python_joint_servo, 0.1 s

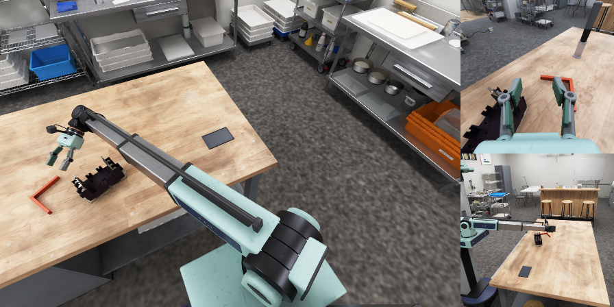R joints -26 80 243 243 67 -103 73, 742 557 164, -65 69 -33, 72 69 1, 56. Torso joints 680. Base. Camera 21 138 899, 52 -25 -82, -44 -90 0
arm.servo_j([-0.448, 1.389, 0.243, 0.243, 1.177, -1.795, 1.281])
arm.gripper.move(0.056)
torso.move(0.680)
base.move(0.000, 0.000, 0.000)

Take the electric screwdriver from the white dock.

arm.servo_j([-0.447, 1.389, 0.243, 0.243, 1.177, -1.796, 1.281])
base.move(0.000, 0.057, 0.000)
